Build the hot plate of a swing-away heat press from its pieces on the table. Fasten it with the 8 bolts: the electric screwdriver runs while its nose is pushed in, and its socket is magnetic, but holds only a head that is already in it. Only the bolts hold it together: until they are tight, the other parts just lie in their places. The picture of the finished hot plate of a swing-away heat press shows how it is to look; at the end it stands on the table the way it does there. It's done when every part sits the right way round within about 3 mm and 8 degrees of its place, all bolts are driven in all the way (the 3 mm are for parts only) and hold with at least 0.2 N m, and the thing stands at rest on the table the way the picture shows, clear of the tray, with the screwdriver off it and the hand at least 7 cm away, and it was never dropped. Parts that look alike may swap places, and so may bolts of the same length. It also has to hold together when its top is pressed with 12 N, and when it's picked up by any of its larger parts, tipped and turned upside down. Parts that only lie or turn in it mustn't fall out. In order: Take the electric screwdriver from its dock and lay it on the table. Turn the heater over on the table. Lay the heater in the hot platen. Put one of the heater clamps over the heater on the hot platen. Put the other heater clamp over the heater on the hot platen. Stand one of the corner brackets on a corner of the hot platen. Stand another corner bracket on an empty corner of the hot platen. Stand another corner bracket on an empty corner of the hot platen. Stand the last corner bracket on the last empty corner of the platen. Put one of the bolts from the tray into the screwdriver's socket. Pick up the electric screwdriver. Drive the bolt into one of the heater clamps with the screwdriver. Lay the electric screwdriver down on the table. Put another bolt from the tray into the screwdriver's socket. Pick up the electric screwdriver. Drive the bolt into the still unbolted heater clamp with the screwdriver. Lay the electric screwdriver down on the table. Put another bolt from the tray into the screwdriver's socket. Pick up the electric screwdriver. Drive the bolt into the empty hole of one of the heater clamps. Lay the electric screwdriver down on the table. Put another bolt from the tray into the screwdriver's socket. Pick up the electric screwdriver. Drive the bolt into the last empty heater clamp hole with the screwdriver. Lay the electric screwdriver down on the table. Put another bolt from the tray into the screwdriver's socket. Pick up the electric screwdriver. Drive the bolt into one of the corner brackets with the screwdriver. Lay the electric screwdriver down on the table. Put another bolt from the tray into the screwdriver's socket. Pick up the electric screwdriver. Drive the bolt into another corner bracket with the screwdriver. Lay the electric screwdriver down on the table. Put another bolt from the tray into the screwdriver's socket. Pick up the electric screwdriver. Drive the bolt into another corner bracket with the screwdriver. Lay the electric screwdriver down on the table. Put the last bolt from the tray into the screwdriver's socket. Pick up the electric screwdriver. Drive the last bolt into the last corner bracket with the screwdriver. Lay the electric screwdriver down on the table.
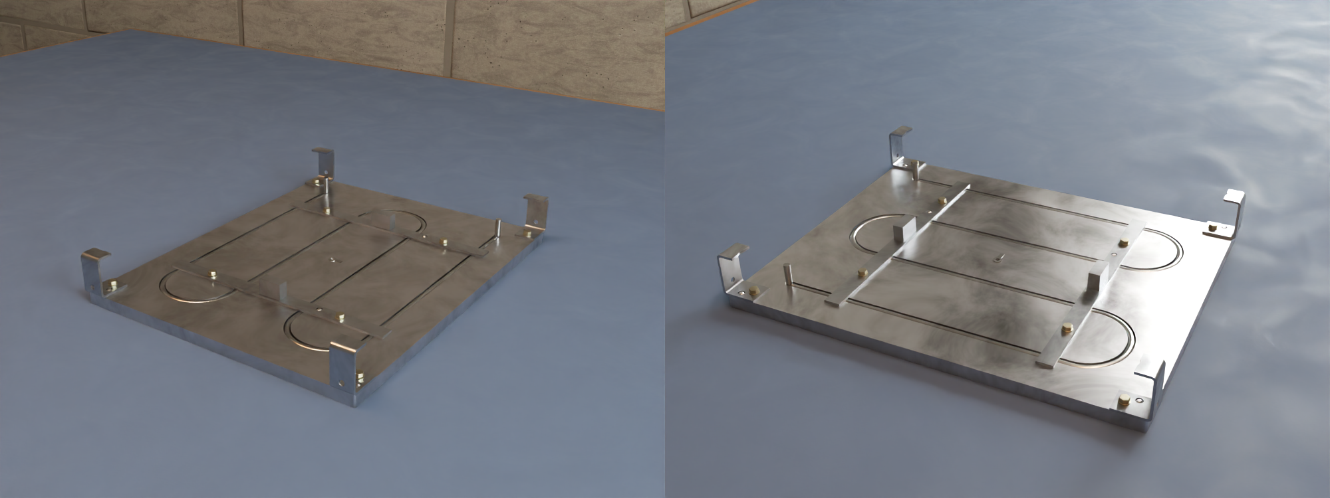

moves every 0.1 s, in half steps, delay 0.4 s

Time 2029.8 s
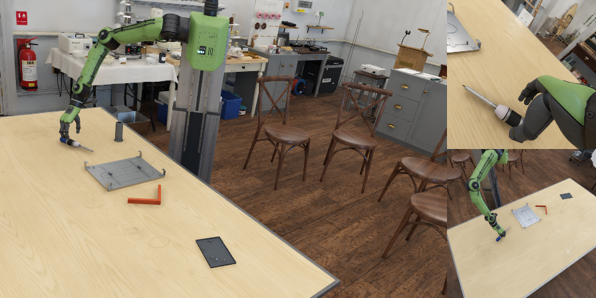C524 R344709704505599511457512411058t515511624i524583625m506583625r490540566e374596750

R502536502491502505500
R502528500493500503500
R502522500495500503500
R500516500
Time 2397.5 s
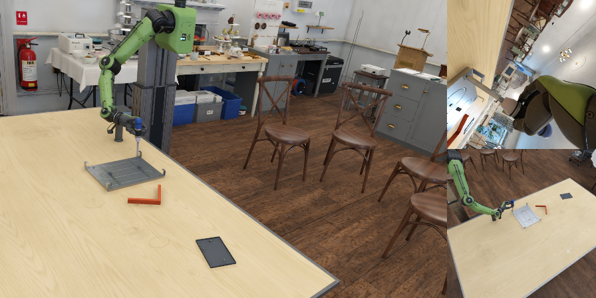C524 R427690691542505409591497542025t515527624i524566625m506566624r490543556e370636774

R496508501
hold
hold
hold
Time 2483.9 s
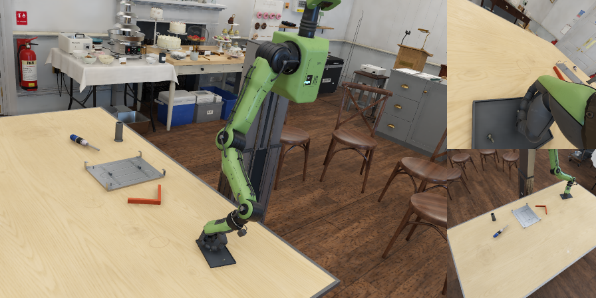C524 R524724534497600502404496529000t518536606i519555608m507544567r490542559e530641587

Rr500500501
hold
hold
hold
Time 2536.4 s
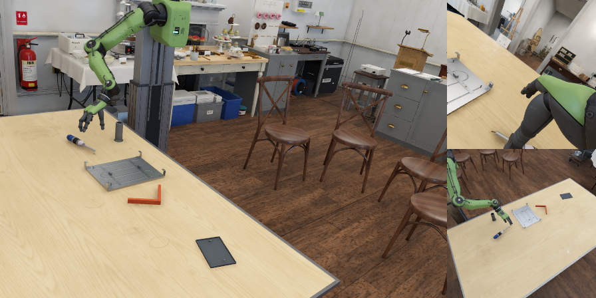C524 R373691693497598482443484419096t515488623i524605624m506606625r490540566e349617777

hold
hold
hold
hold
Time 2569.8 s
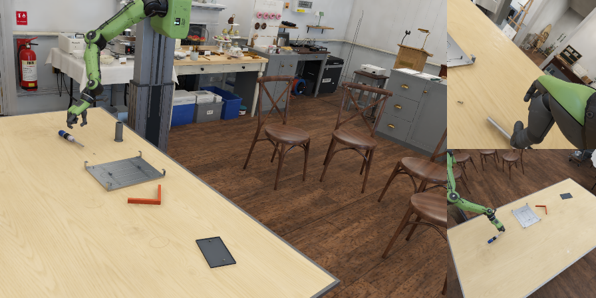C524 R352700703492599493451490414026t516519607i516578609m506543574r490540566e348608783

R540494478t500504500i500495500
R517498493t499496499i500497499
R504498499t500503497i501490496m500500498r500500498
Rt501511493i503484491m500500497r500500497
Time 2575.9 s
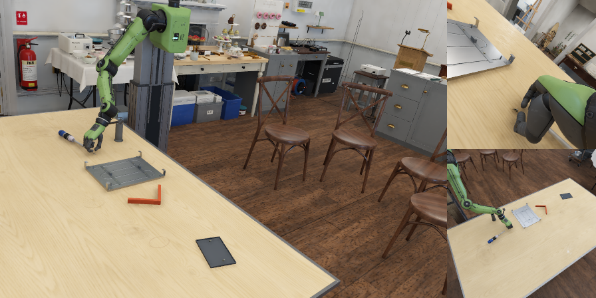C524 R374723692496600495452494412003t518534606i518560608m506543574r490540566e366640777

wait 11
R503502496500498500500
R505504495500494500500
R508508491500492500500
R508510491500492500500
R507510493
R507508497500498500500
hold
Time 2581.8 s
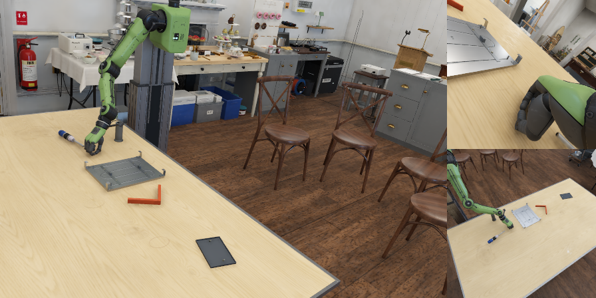C524 R376726690497600495458494409000t517538607i519553608m506543574r490540566e369642775

Rm500500497r500500497
Rt500503499m500500497r500500497
R500498500i500497498m500500497
R502494500m500500497r500500497
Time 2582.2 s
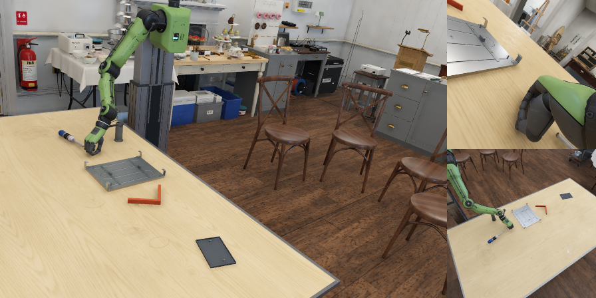C524 R376727689497600495458494409000t518538605i520551607m506543572r490540564e369642775

R502490500m500500497
R500486500500500502500m500500497r500501498
R500486502m500501498
R500488502m500501498r500501499
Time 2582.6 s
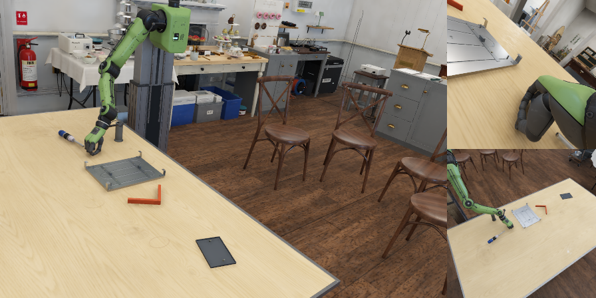C524 R376726690497600495458494409000t518538606i520551607m506543569r490540561e369642775

R500492502498500500500r500501499
hold
R500500500500500500500
hold
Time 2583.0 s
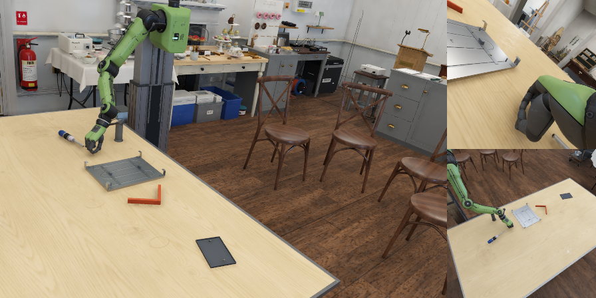C524 R376724690496600495458493410000t518538606i520551607m506544565r490541559e367641776

hold
hold
hold
hold
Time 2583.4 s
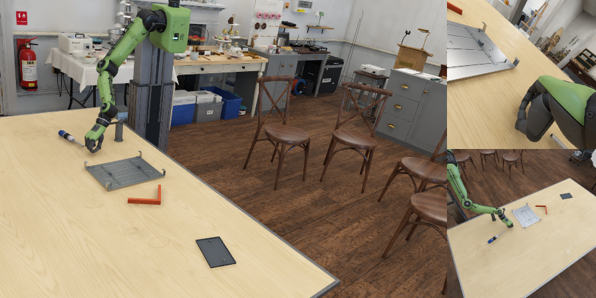C524 R376723690496600494458493410000t518538606i520551607m506544564r490542558e366641776

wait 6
R502484500498500502500
R502464502
R483446495495506507500
R458436483494516511500
R436446481496526513500
R422470493500530514500
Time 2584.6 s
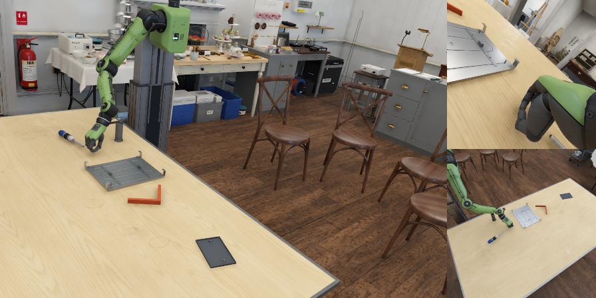C524 R376721690496600493458492410000t518538606i520551607m506544564r490542558e366640776

R428500508502526511500
R448518517505520505500
R473520518504512503500
R490508509
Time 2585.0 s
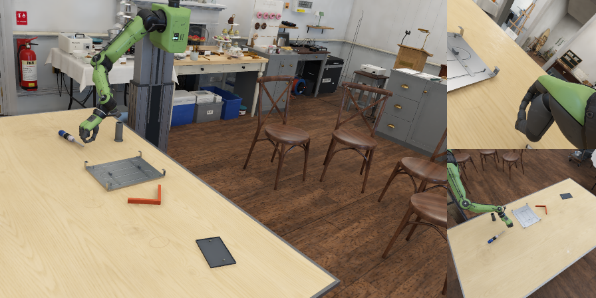C524 R366710687487599491447486416000t518538606i520551607m506544564r490542558e359634774

hold
hold
hold
hold
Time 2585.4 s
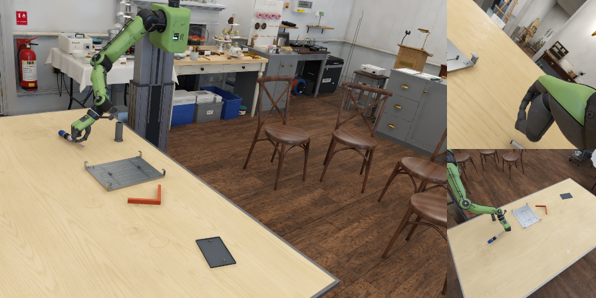C524 R357713690483598496438486423000t518538606i520551607m506544564r490542558e359634773

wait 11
R502502502500500500500
R507506505
R513512508502500498500
R518520513505500497500
R519528519505502495500
R517528521505502495500
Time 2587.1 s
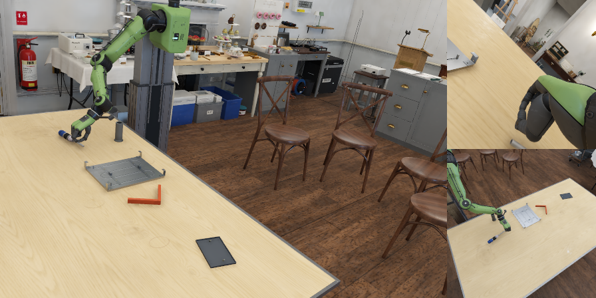C524 R357713690483598496438486423000t518538606i520551607m506544564r490542558e359634774

R513526520505500497500
R509522518505500497500
R506518515t501503499
R499512508
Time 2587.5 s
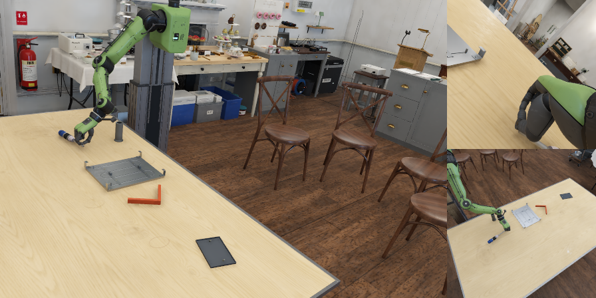C524 R361717694485599499437490423000t518538606i520551607m506544564r490542558e361636775

R495510505502500500500
hold
R500502500
hold
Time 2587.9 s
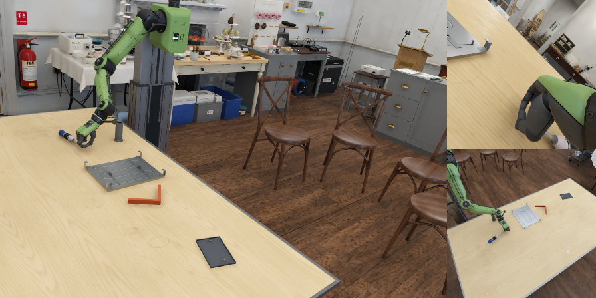C524 R362721697487599501437493423000t518538606i520551607m506544564r490542558e363638776

hold
hold
hold
hold
hold
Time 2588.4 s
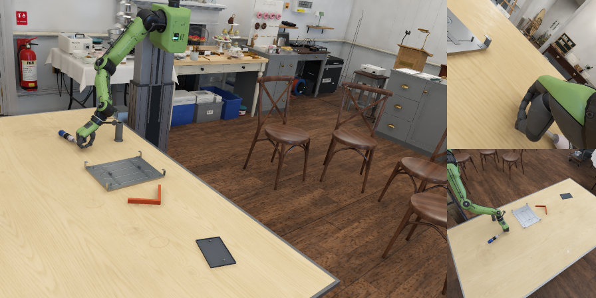C524 R362723697487599502437494423000t518539606i520551608m506544564r490542558e363639776

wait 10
R500500502
R497500504
R495500505
R493500505498500500500
R493500505
R495500503
R495500503t500503499
R495500503
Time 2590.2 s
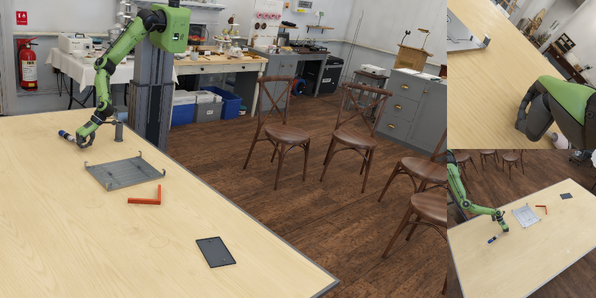C524 R361723698487599502437493423000t518539606i520551608m506544564r490542558e363639777

hold
R497502504
hold
R497502504
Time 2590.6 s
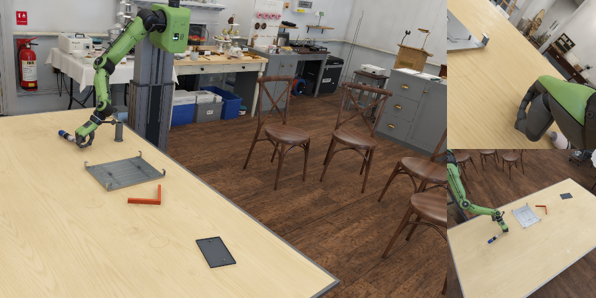C524 R360723699487599501437493423000t518538606i520551608m506544564r490542558e362638777

R497502504
R497504504
hold
R498502502497500495500
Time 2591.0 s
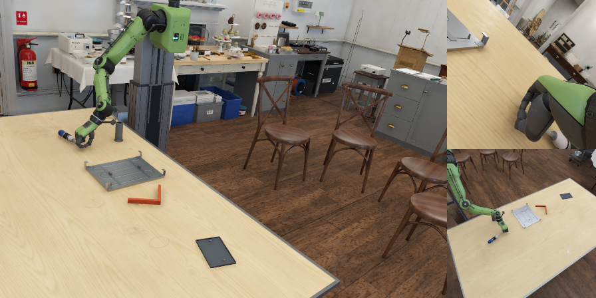C524 R360723699487599501437493423000t518539606i520551608m506544564r490542558e362638778

R496502501491500490500
R495500503486500485500
R494498501485500483500
R492498499487500483500
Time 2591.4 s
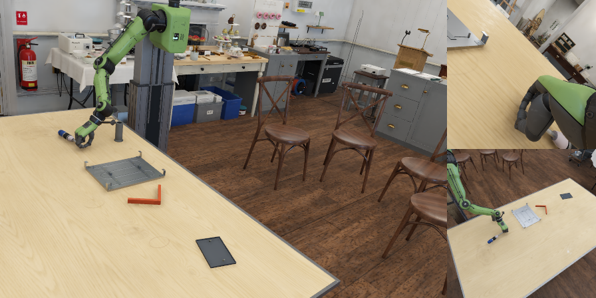C524 R360723699488599501437493423000t518539606i520551607m506544564r490542558e362638778

R492498497490500486500
R492498497493500491500
R493498495497500495500
R493500493
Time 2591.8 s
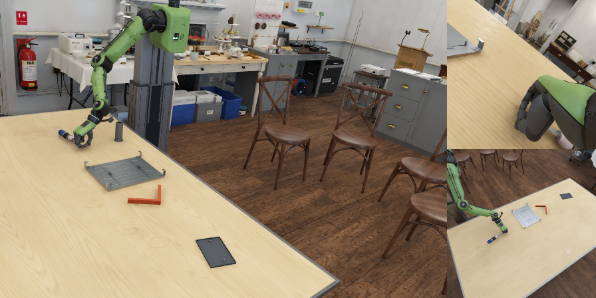C524 R359723699497600492436492423000t518539606i520551607m506544564r490542558e358636780

R493500493498500500500
R493500493
R493498495
R493498495
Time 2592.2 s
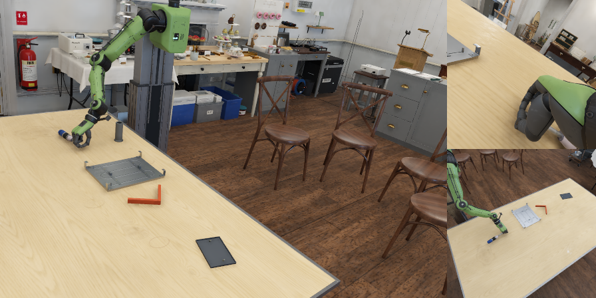C524 R358723698502599488436492424000t518539606i520551607m506544564r490542558e356635781

R493500495
R495500495
R496500497500500500500
hold
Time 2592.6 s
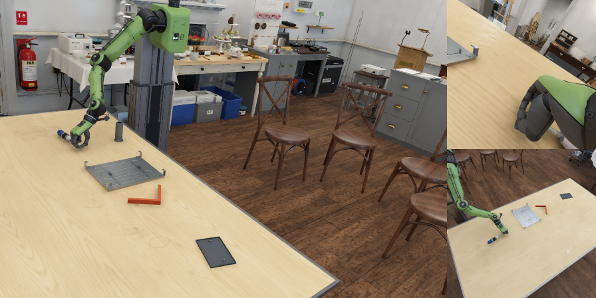C524 R357723696502599487436491424000t518539606i520551607m506544564r490542558e356635780

hold
hold
hold
hold
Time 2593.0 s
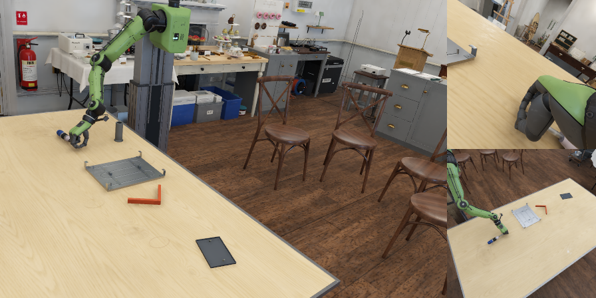C524 R356723695502599487436491424000t518539606i520551607m506544564r490542558e357635779

hold
R502500498502500502500
R505500497
R507500495502500502500
R505498495503500505500
R505498497
hold
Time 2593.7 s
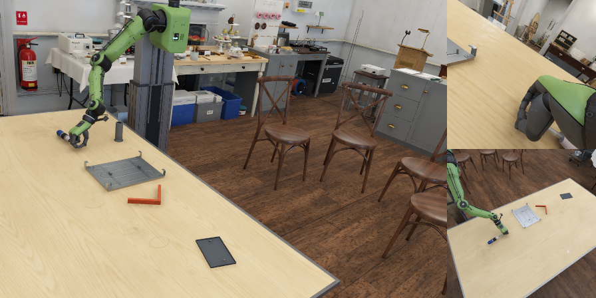C524 R356723695501599487436491424000t518539606i520551607m506544564r490542558e357635779

hold
Ri500497499
hold
hold
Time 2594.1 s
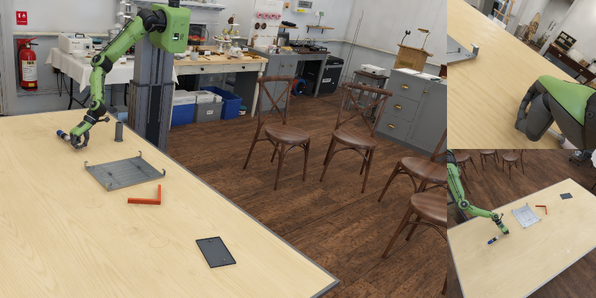C524 R356723695499599489436491424000t518539606i520551607m506544564r490542558e358636778

Rt500504498
hold
R500492502
R500484502498500502500
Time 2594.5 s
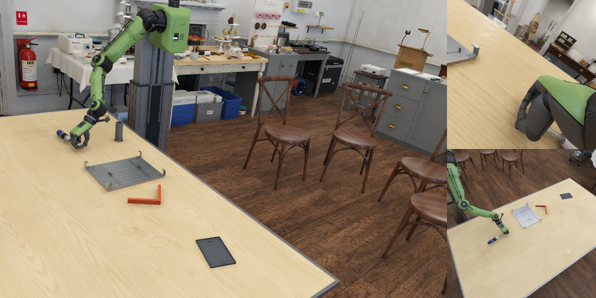C524 R357723695499599489436491424000t518539606i519551607m506544564r490542558e358636778

R495472505
R490464509495500503500
R485458514495500503500
R485458518496498501500
R485466518496498501500
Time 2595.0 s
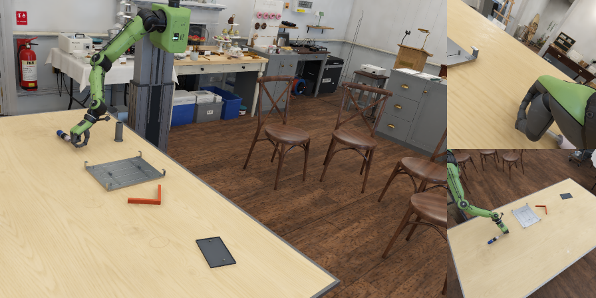C524 R356721695498599488436490424000t518539606i519551607m506544564r490542558e357635778

R487476514
R492488509
Rt499504498
hold
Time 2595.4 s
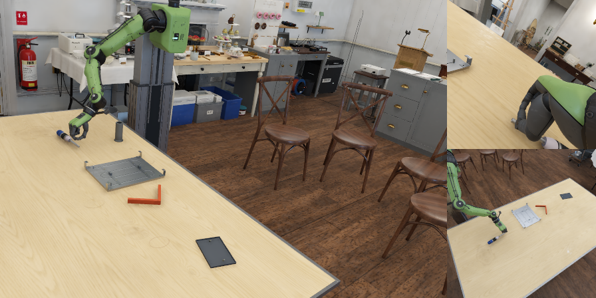C524 R353712697497599484437486424000t518539606i519551607m506544564r490542558e349627780

hold
hold
hold
R500500500500500500500
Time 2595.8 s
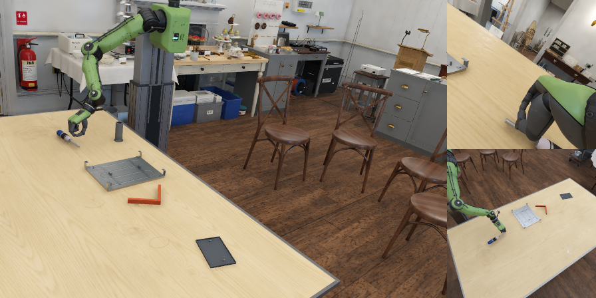C524 R352710699496599483437485424000t518539606i519551607m506544564r490542558e345622780

hold
hold
hold
hold
hold
Rt501504497
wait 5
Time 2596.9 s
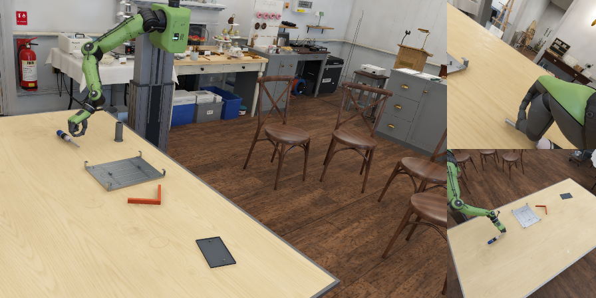C524 R352710699496599484437485424000t517539606i519551608m506544564r490542558e345622780

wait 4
R501502492501502504500
R503506484505506509500
R514516476510510514500
R525526472518512515500
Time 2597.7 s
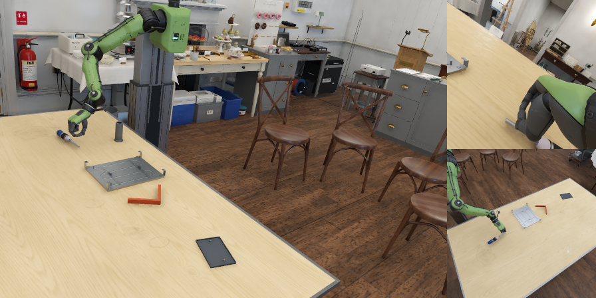C524 R352710699496599484437485424000t517539606i519551607m506544564r490542558e345622780

R530532477520510512500
R527534486519508505500
R515530494512504502500
R506526499506502499500
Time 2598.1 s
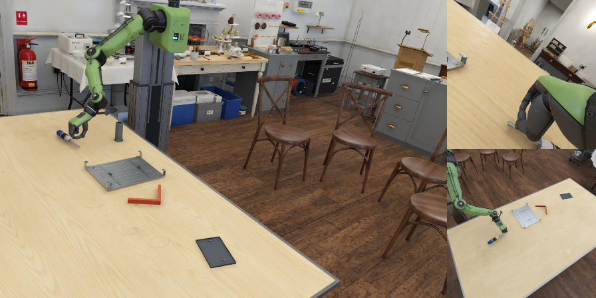C524 R353713696489599489434484426000t517539606i519551607m506544564r490542558e350628779

R498520502502500498500
R497516504500500498500
R495508505
hold
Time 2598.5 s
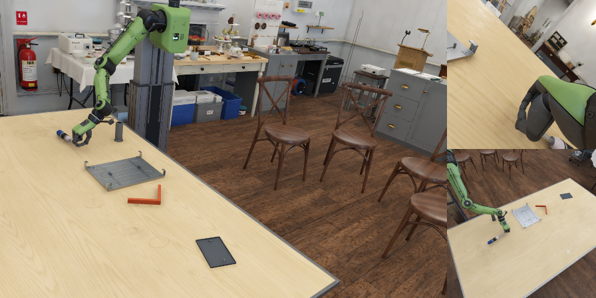C524 R358719693485599501431490428000t517539606i519551607m506544564r490542558e364637773

R500500500
hold
hold
hold
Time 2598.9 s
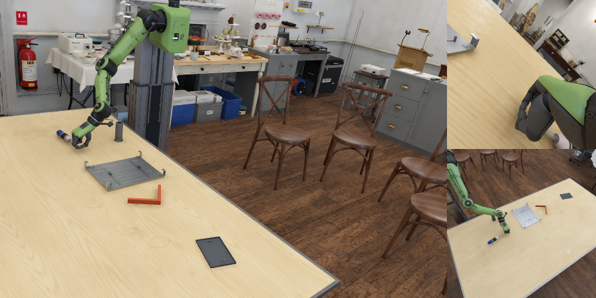C524 R357722694486599502431492428000t517539606i519551607m506544564r490542558e366639773

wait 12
R497500504
R495500505
R493500507
R495500507
